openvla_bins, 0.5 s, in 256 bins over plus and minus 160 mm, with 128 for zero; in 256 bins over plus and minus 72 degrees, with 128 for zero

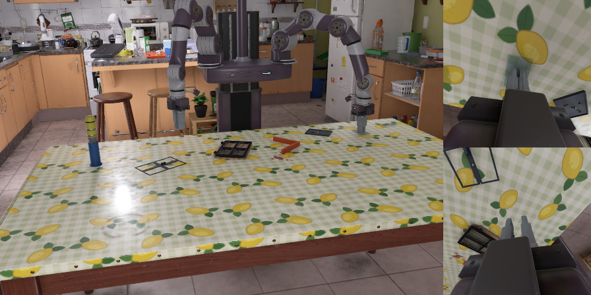R -177 -92 1777, 3 94 33, -67 -22 71, 20. L 658 -86 1979, 3 94 34, -92 16 -36, 5. Base. Camera 602, -3 -94 -33

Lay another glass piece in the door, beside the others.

128 128 128 128 128 128 53 109 101 109 128 131 129 0 128 128 128
